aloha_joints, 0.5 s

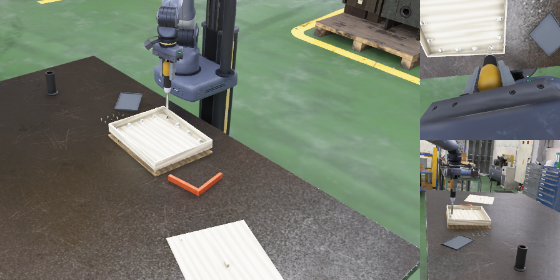R joints -41 23 84 0 73 30, 387 281 221, 0 0 -100, 18 -98 0, 36. Torso joints 430. Base. Camera 1514 1648 1062, -60 -59 -54, -73 68 5
[-0.707, 0.407, 1.458, 0.004, 1.272, 0.527, 0.33, 0.430, 0.000, 0.000, 0.000]

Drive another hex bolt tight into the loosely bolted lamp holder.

[-0.472, 0.455, 1.362, 0.005, 1.320, 0.293, 0.00, 0.430, 0.000, 0.000, 0.000]
